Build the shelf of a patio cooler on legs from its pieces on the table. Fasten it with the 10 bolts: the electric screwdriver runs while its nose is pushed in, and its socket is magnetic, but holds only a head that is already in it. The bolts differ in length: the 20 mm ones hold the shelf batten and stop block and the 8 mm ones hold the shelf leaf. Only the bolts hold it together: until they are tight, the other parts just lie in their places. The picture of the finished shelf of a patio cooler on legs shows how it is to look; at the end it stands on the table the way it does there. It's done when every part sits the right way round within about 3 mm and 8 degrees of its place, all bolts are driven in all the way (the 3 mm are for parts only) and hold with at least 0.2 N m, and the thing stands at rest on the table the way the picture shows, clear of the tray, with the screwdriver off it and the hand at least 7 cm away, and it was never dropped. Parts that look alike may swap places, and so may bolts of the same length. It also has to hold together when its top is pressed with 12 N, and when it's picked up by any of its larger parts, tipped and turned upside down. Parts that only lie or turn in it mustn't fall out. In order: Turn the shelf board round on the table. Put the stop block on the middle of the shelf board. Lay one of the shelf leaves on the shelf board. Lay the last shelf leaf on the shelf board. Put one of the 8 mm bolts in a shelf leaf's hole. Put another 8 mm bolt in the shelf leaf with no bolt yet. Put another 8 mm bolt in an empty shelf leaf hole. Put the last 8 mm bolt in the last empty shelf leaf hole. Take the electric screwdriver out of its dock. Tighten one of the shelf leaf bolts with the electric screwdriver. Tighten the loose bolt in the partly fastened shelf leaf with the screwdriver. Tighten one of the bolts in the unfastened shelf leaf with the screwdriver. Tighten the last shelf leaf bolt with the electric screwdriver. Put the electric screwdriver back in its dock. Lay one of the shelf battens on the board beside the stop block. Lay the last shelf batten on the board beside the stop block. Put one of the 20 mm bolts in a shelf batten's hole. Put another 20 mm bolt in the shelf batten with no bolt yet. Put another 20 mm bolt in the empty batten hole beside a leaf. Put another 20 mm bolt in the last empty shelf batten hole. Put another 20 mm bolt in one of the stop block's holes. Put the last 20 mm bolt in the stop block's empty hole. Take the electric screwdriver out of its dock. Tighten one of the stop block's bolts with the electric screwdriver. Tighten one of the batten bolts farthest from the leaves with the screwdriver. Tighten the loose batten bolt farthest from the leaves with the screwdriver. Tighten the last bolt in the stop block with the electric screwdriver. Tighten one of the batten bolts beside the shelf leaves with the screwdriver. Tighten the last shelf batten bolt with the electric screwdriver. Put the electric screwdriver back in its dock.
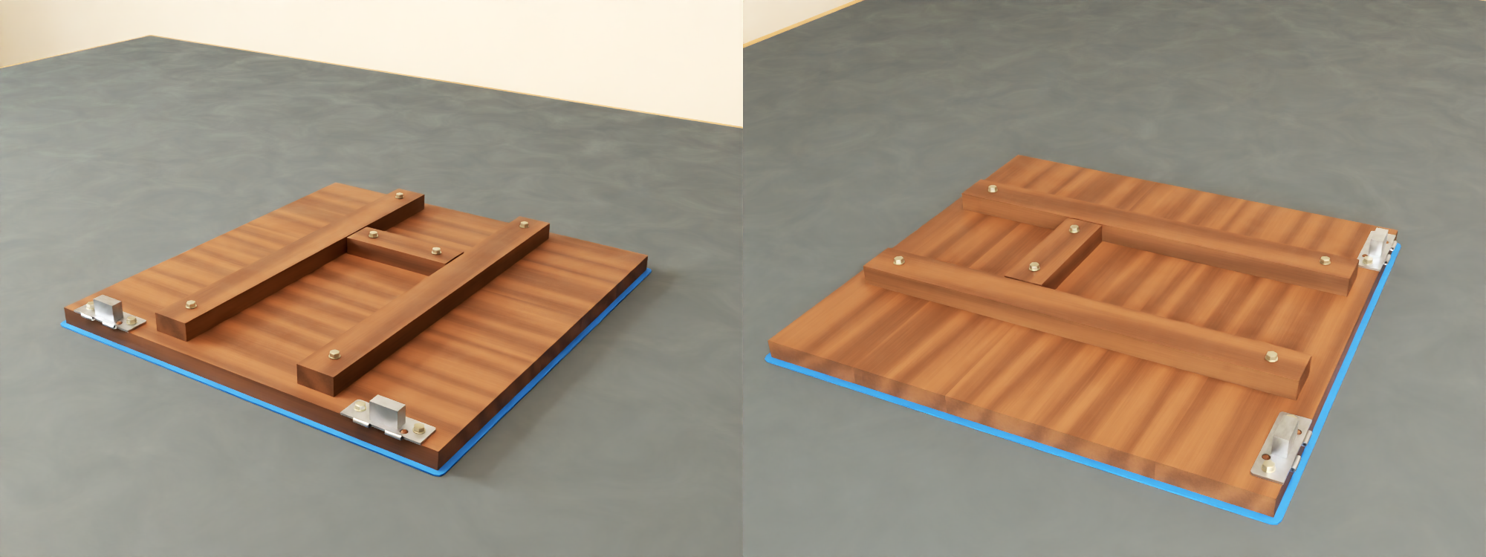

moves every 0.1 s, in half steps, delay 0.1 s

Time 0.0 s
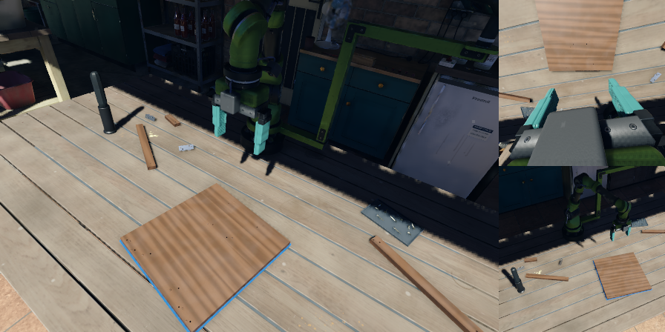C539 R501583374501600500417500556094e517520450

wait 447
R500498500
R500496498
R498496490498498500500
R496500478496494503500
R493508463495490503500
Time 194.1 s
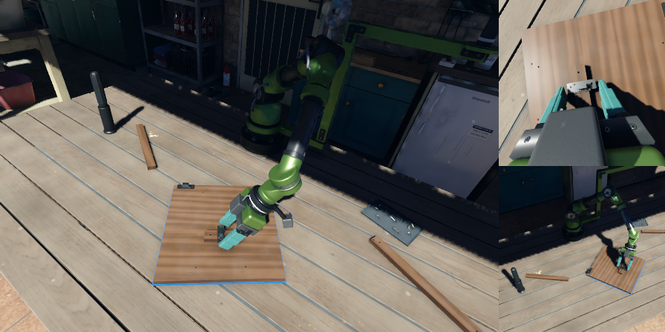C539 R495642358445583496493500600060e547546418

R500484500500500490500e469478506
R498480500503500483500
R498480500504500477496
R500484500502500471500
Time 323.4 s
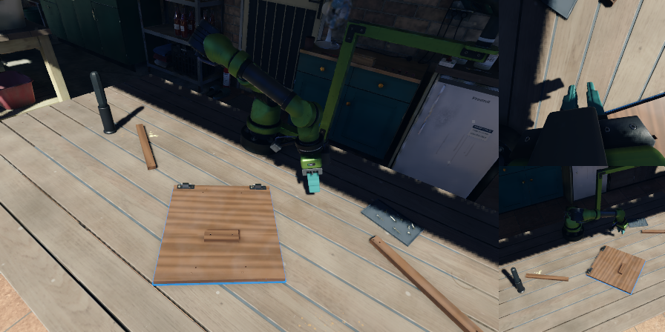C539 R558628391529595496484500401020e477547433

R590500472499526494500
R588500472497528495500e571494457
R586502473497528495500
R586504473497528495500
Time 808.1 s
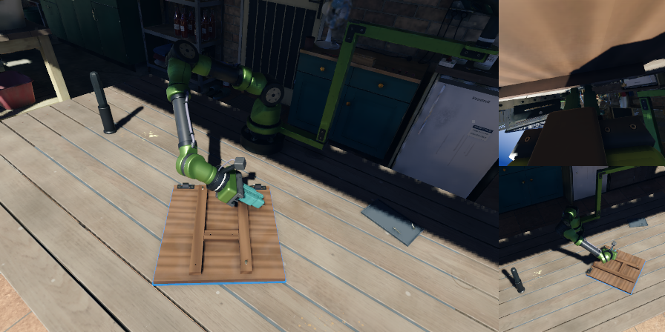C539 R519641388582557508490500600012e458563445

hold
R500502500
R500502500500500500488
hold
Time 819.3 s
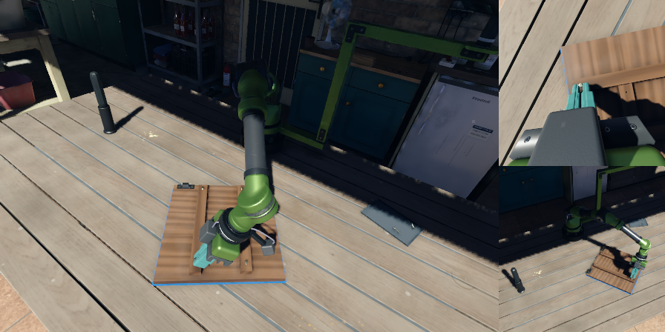C539 R483638336452588501495495600006e507558408

hold
R502502500
R502502502
hold
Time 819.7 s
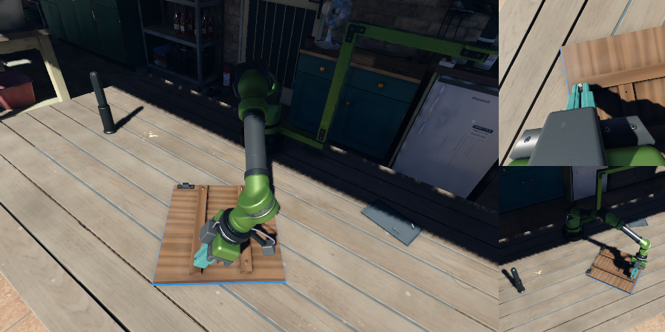C539 R483638336452587501494496600006e507559408

R500500502
R498500502
R498500500
R498500498
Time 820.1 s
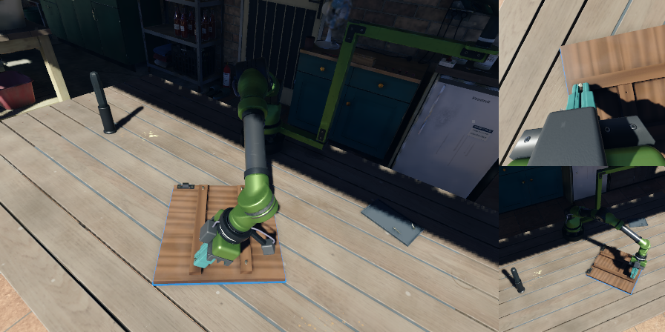C539 R483639337452588501494496600006e507558408

hold
R500500498
R502500500
R502502500
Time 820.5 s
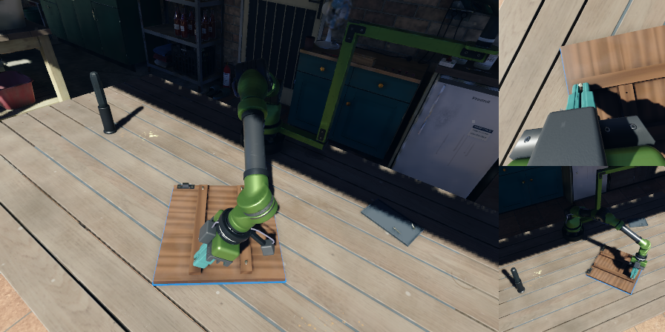C539 R483639336452588501494496600006e507558408

R500502500
hold
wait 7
R500502500
R500502500500500500515
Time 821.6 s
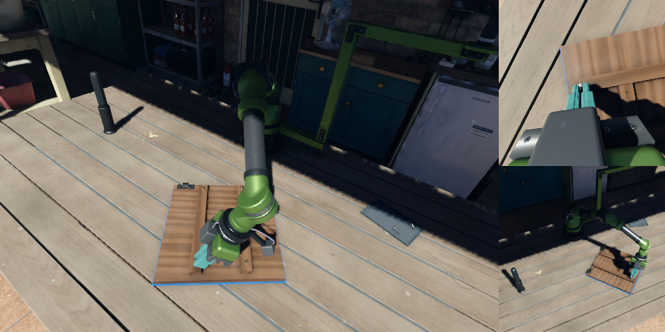C539 R483639337452588501494496600006e507558408

R500502500500500500504
R500500500
R500494500
R500486500500500500512
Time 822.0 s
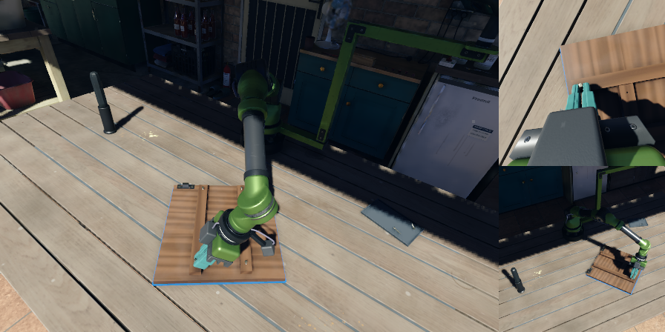C539 R483639337452588501494496600010e507559408

R500474500
R500468500
R500470500
R500480502
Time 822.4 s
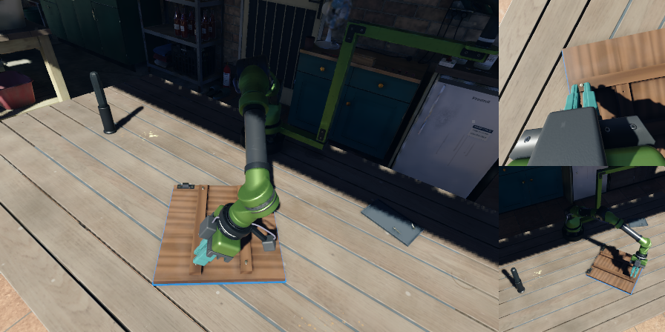C539 R483634337452588501494496600016e507556409

R500490502
hold
R500500500
hold
hold
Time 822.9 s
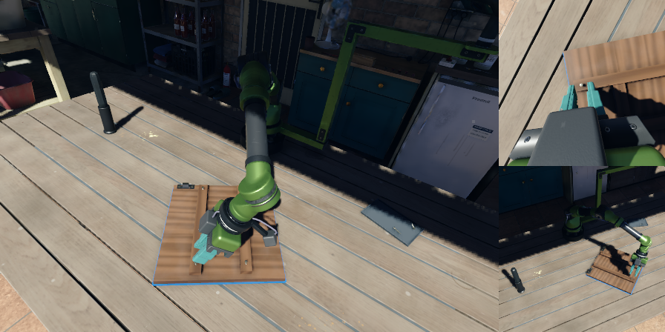C539 R483631337452588501494496600022e507555409

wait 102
R500498500
R502492500
R508486500500496498503
R519480504500490498500
R531476510501484496500
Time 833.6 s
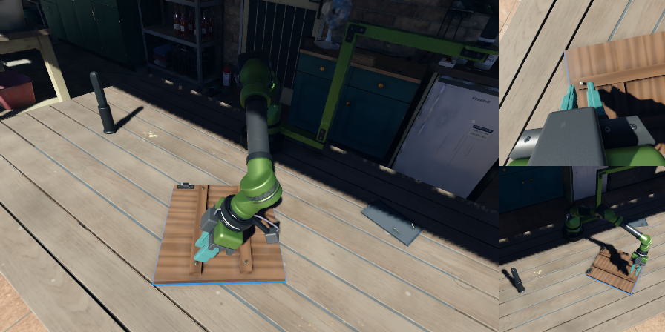C539 R485629337453588500492496600022e508554410

R547478513501476494500
R558484517501470494495
R567488519503468493500
R571490521502466491500
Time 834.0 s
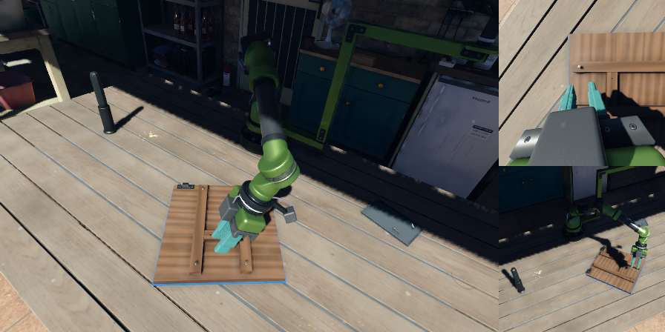C539 R494625340456590493476496597025e508546416

R576492522502466491500e499472527
R578494523504466491500
R578496523505466493500
R580498523505466493500
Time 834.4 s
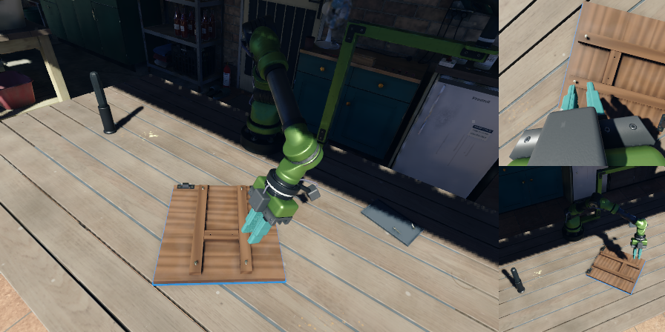C539 R512623345466593483449497586020e509539421

R582500525505466493500
R582500525505464493500
R582500525507464493500
R580498523507466493500
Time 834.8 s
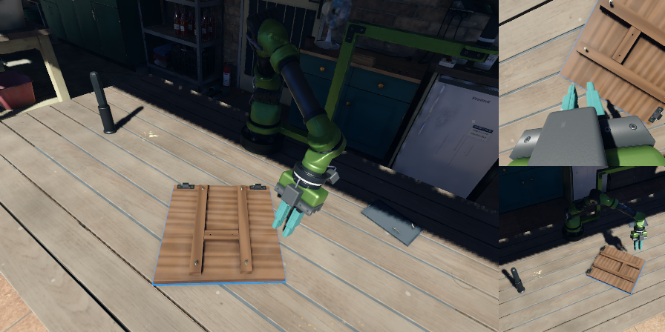C539 R530623350476595479427497569020e512536425

R578500525507466495500
R578502525507466495500
R578504525507466495500e507506493
R578506525507466495500
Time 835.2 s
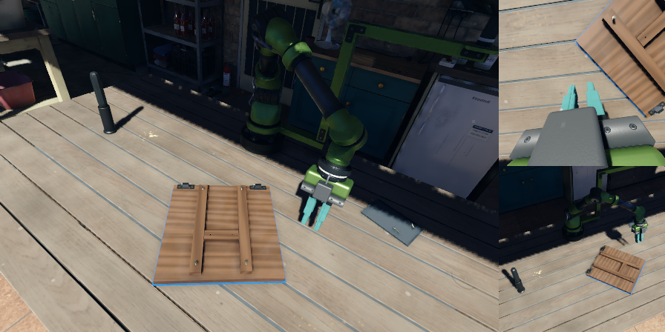C539 R546623355484596478414497550020e515535425

R580506525507466496500
R580504525507466496500
R580504525507466496500
R578506523508464498500
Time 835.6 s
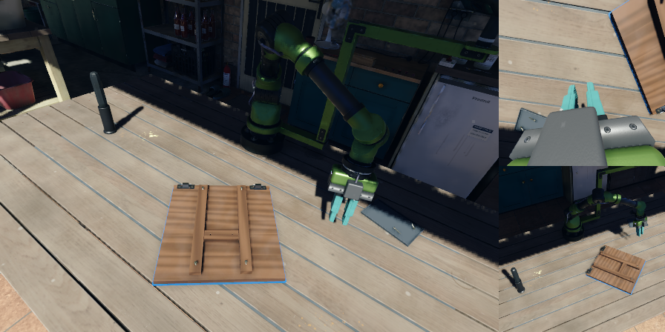C539 R565624361494598481403498523020e518537423

R578508523508464498500
R578510521510466498500
R578510523510468498500e531530473
R576512526508466500500
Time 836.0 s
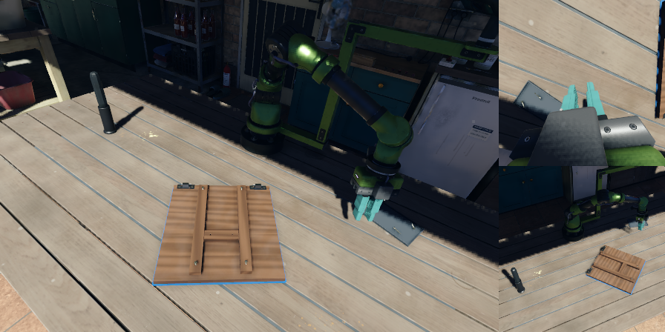C539 R583626366499599487400499496020e524541418

R574516526506466501500
R574518524506468501500
R572522523508468500500
R567526519509466502500
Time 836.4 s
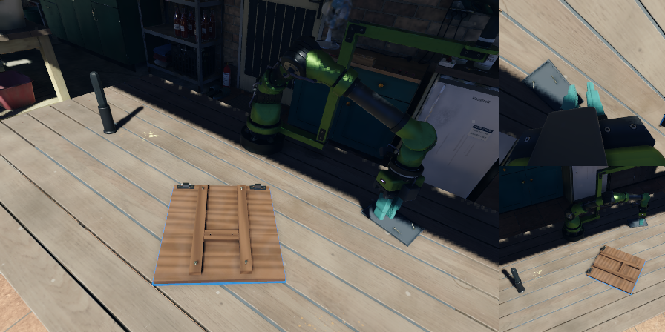C539 R597629371501600492403499474020e534547414

R562532516507466503500
R554538514506470501500
R539538511506476501500
R524534508504482501500
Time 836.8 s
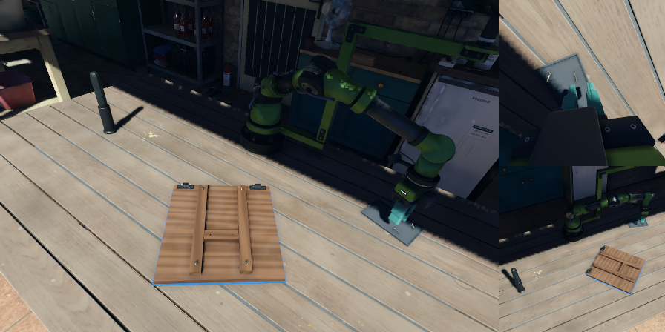C539 R611636375501600498413500451020e545556411

R513524506502488502500
R507514503
R502506500
hold
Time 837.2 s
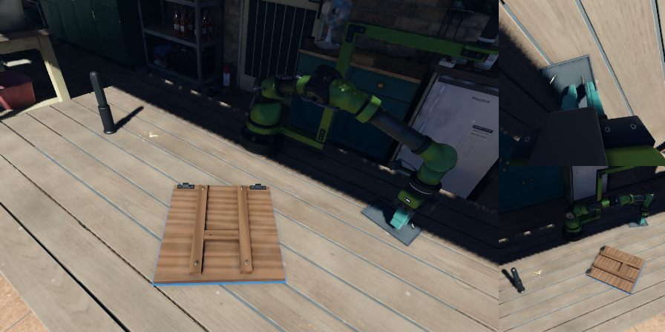C539 R615642376499600500418500443020e549561410

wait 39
R500502500500500500492
R498506500
R498510500
R498516498500502500500
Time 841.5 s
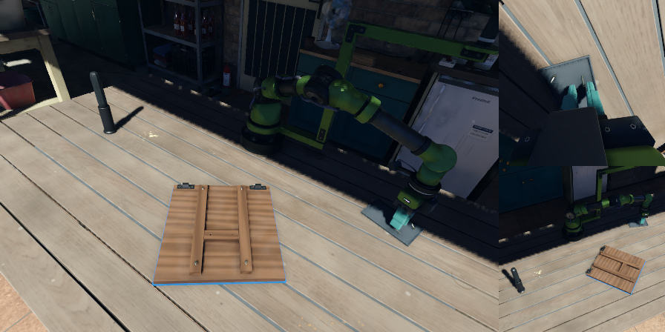C539 R615642376500600500418500443020e549561409

R497520496
R498518498
R500512498e496510493
R500508498
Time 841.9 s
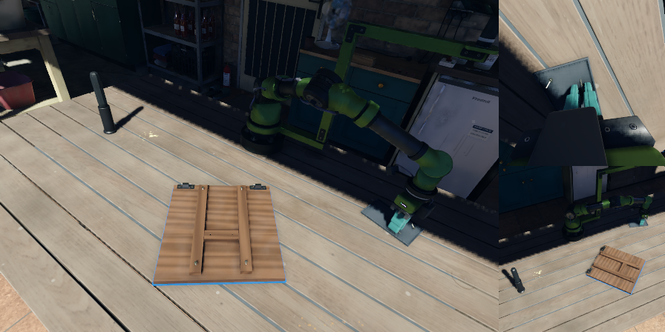C539 R614646375500600500417500444012e549563409

hold
hold
R500502500500502500488
hold
